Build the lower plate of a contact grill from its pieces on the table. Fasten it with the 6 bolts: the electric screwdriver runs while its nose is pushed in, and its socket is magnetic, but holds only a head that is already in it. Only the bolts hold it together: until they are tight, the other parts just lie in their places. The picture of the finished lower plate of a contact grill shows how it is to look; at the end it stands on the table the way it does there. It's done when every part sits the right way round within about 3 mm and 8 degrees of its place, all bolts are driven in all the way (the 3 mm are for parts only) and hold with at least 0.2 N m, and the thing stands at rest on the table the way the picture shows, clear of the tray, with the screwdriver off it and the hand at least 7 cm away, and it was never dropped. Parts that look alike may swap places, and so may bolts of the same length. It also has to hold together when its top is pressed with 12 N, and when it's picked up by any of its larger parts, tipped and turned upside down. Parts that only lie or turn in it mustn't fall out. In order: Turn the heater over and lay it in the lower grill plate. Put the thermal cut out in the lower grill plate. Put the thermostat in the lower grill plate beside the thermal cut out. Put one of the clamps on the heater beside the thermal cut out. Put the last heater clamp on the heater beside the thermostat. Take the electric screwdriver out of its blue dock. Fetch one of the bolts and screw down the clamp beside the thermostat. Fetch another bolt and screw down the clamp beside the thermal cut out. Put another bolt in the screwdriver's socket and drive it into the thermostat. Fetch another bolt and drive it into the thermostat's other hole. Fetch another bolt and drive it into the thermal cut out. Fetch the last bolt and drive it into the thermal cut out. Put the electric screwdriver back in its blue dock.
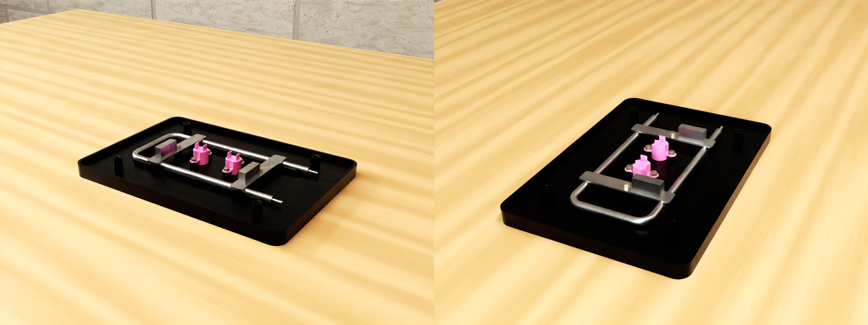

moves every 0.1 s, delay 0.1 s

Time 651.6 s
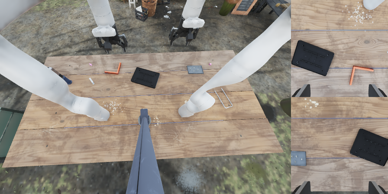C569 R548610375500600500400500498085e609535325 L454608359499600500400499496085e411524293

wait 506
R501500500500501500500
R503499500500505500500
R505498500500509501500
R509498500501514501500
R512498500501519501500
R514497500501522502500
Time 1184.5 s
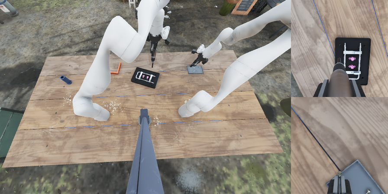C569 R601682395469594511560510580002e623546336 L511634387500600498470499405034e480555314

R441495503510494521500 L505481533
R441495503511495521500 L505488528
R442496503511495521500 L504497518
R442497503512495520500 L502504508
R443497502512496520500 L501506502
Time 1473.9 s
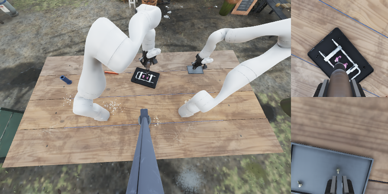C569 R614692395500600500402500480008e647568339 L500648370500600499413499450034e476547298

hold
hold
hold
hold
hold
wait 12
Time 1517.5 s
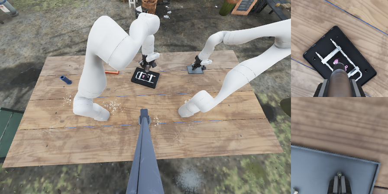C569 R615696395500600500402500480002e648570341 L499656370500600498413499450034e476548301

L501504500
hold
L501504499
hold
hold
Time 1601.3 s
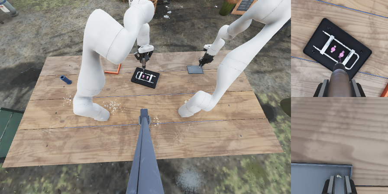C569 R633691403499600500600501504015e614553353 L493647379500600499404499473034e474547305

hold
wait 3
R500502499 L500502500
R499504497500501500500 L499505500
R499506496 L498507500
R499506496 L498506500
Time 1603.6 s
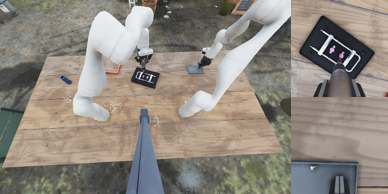C569 R631696399499600500600501502000e614554354 L492654379500600499404499473034e475548306

R503500503
hold
hold
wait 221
R500499500
R499495500
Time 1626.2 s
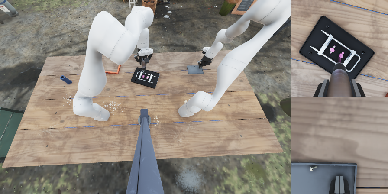C569 R632695401499600500600501502000e614554355 L492654379500600499404499473034e475548306

R497490501500500500517
R490488504500501500500
R482491506
R479494507500501500500 L499498500
R482497506500501500500
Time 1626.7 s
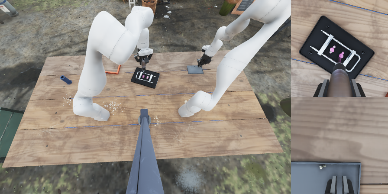C569 R628691402499600500600501501018e611552354 L492654379500600499404499473034e475548306

R486499505500501500500
R490500503
hold
R499500500 L501499500
hold
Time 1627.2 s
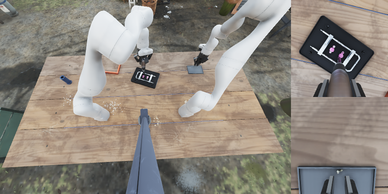C569 R621691404499600500600501500017e607551355 L492653379500600499404499473034e475548306

hold
hold
hold
Le494496503
hold
hold
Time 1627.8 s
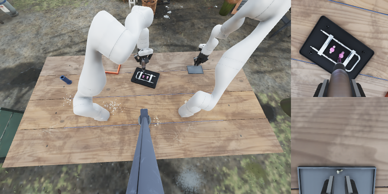C569 R622690404499600500600501500017e607551355 L492653379499600499404499473034e475548307

hold
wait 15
L500501500
L500503500
L499504500
L499503500
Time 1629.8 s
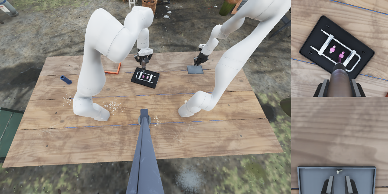C569 R622690404499600500600501500017e607551355 L492654379500600499404499473034e474548307

hold
L499501500
hold
L498501501
hold
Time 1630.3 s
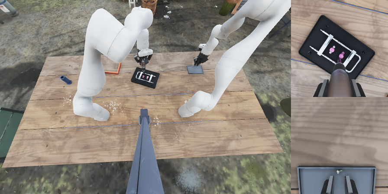C569 R622690404499600500600501500017e607551355 L492655379500600499404500473034e474548307

L498501501
hold
hold
hold
hold
Le499499501
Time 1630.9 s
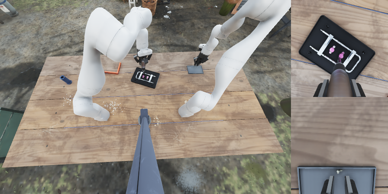C569 R622690404499600500600501500017e607551355 L492655379501600498404500473034e474547308

hold
hold
hold
hold
hold
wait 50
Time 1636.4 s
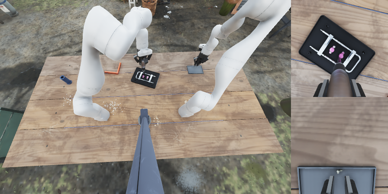C569 R622690404499600500600501500017e607551355 L492655379501600498404500473034e473547308

hold
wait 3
R500502501 L500501500
R500504501 L501502500
R500506500 L502503499
R500506499 L502505499
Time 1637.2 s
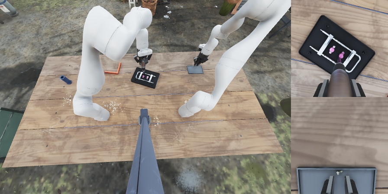C569 R622691404499600500600501500017e607552356 L492655379500600499404500473034e473547308

R500506499 L501506499
R500506500
R500506500 L501505499
R499506500 L501505499
R499504500 L501505499
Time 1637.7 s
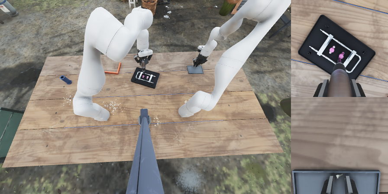C569 R622694404499600500600501500017e608553357 L492656379500600499404499472034e473547308

R500503500500500500492 L501505499
hold
hold
hold
hold
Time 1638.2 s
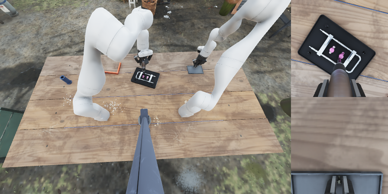C569 R622696404499600500600501500008e608554358 L492656379500600499404499472034e474548308

L500499500
hold
hold
hold
hold
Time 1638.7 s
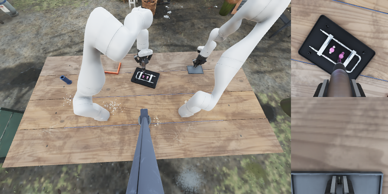C569 R621696404499600500600501500008e608554358 L492655379500600499404500473034e473547308

hold
hold
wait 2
L501503500
L501507499
L501509499
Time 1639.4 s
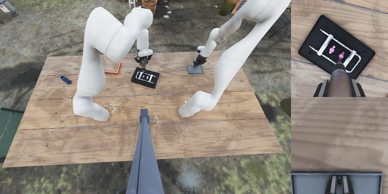C569 R622696404499600500600501500008e608554358 L492655379500600499404500473034e473547308

hold
hold
L500506499
hold
hold
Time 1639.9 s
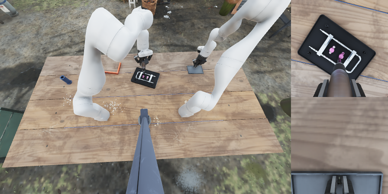C569 R622696404499600500600501500008e608554358 L492656379500600499404499473034e474548309

L501506499
L501507499
hold
hold
hold
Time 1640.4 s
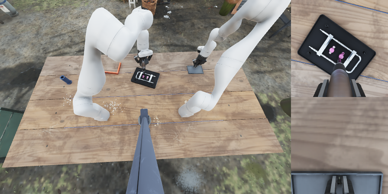C569 R622696404499600500600501500008e608554358 L492656379500600499404499472034e474548309

hold
L501507499
hold
hold
L500507499
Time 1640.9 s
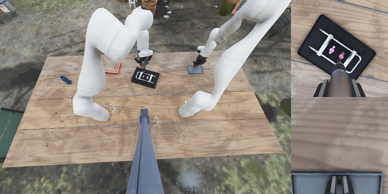C569 R622696404499600500600501500008e608554358 L492657379500600499404499472034e474548309

hold
hold
hold
hold
hold
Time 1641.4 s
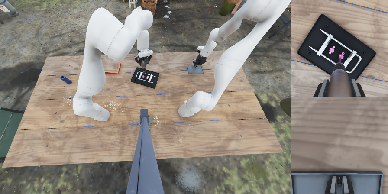C569 R622696404499600500600501500008e608554358 L492657379500600499404499472034e474548309

hold
hold
hold
hold
L500507498
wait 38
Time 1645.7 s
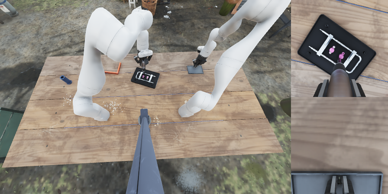C569 R622696404499600500600501500008e608554358 L492657379500600499404500472034e474548309

hold
hold
hold
hold
hold
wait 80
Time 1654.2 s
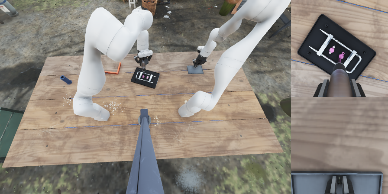C569 R622696404499600500600501500008e608554358 L492657379500600499404500472034e474548308

hold
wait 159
R500500500500500500503
R500500500500500500503
R500500500500500500503
R500500500500500500496
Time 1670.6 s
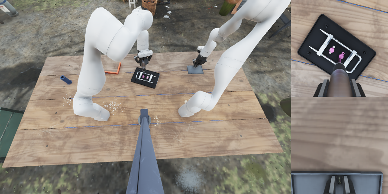C569 R622696404499600500600501500011e608554358 L492657379500600499404500472034e474548308

hold
hold
hold
R500500497
R501499493500500500497
R501499489
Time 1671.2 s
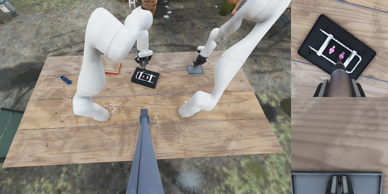C569 R621696404499600500600501500006e608554358 L492657379500600499404500472034e474548308

R501499486
R500501487
R500501492500500500506
R499501496
hold
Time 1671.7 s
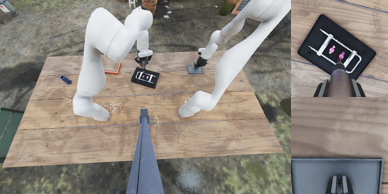C569 R622696398499600500600501500006e608552355 L492657379500600499404500472034e474548308

hold
hold
R500496501500501500500
R500491501500502500500
R500489501500508500500
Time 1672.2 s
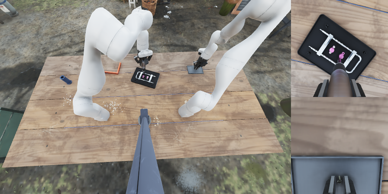C569 R622695398499600500600501499012e608551355 L492657379500600499404500472034e474548308

R500494500500515500500
R500498500500521500500
R500499500500524500500
R500499499500525500500
R500499500500525500500
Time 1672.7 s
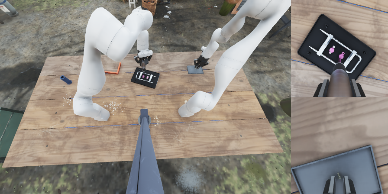C569 R621692398499600501594501466012e604549354 L492657379500600499404500472034e474548308

R500499500499526500500
R499499501499525500500
R500500500500525500500
R500500500500525500500
R500499501500526500500
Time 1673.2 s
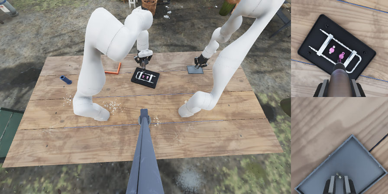C569 R621692397499600501568501427012e599549356 L492657379500600499404500472034e474548308

R500499501500526500500
R500500500500525500500
R499500500499525500500
R499499501499525500500
R500499502500525499497
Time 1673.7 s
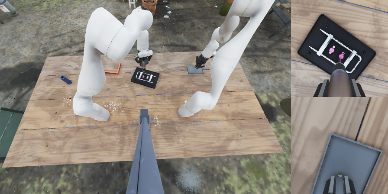C569 R621691398500600500527501404012e593550358 L492657379500600499404500472034e474548308

R500499501500525499500
R500499500500526500500
R501499501500526500500
R500500502500525500500
R500501502500525500500
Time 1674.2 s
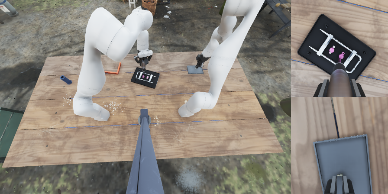C569 R621691398500600501480501402008e587551361 L492657379500600499404500472034e474548308

R501501500500525500500
R500500500500525500500
R500500501500525500500
R500500502499526500500
R500500502499526500500
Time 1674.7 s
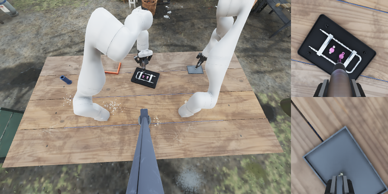C569 R621691399501600501438501422008e582553364 L492657379500600499404500472034e474548308

R500500502500525500500
R501500501500525500500
R500500500500525500500
R500500502500525500500
R500500501500525500500
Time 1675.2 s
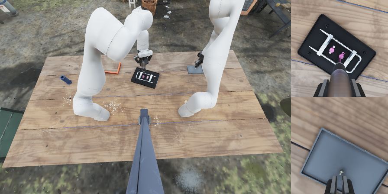C569 R621691400501600500411501454008e576556367 L492657379500600499404500472034e474548308

R499500501500523500500
R500500501500520500500
R500501501500516500500
R500500502500512500500
R500500501500508500500
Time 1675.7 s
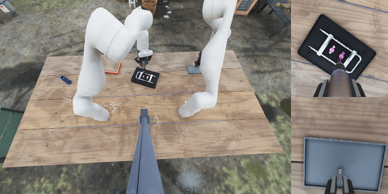C569 R621691401501600500400501492008e572558369 L492657379500600499404500472034e474548308

R500500501500504500500
hold
hold
hold
hold
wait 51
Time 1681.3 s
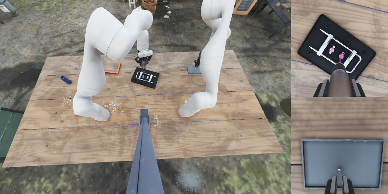C569 R621691401501600500400501500008e571559370 L492657379500600499404500472034e474548308

hold
hold
hold
hold
hold
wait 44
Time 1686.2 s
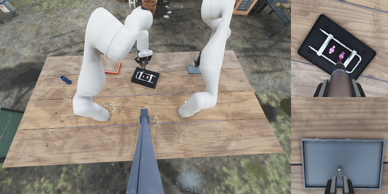C569 R621691401501600500400501500008e571559370 L492657379500600499404500472034e474548308

hold
hold
hold
hold
hold
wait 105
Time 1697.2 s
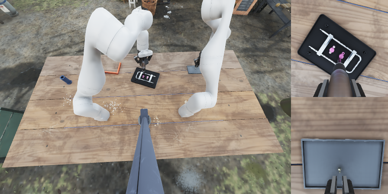C569 R621691401501600500400501500008e571559370 L492657379500600499404500472034e474548308

hold
hold
hold
hold
hold
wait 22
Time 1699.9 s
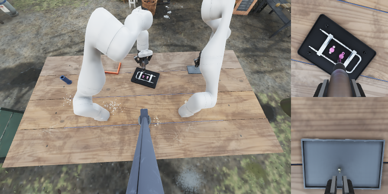C569 R621691401501600500400501500008e571559370 L492657379500600499404500472034e474548308

hold
hold
hold
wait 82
R500503500500499500500
R500505501500497500500
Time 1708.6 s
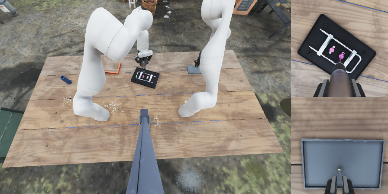C569 R621691401501600500400501500008e571559370 L492657379500600499404500472034e474548308

R500507501500495500500
R500507502500495500500
R500507500
R499506500
R500505500
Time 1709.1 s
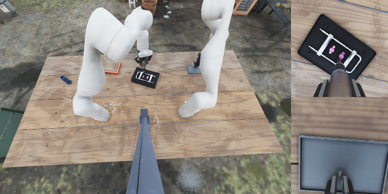C569 R620694402501600499400501493008e572561371 L492657379500600499404500472034e474548308

R500505500
R501504499
R500503500500500500492
hold
hold
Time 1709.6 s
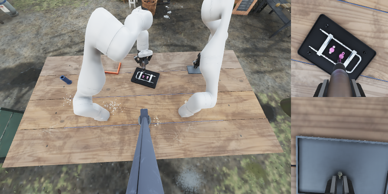C569 R620696402501600500400501494008e573562372 L492657379500600499404500472034e474548308

hold
R500498500
hold
R500501500
R500503500
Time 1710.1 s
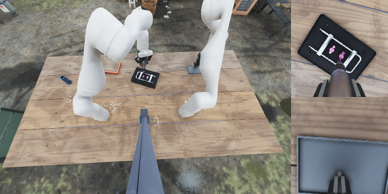C569 R620696402501600500400501493002e572562372 L492657379500600499404500472034e474548308

hold
hold
hold
hold
hold
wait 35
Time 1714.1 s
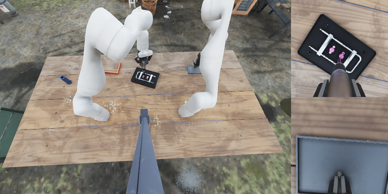C569 R620696402501600500400501493002e573562372 L492657379500600499404500472034e474548308

hold
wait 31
R500496499 L500502498
R499489499 L500495499
R493480499501495502500 L501482502
R483475499501488503500 L503469507
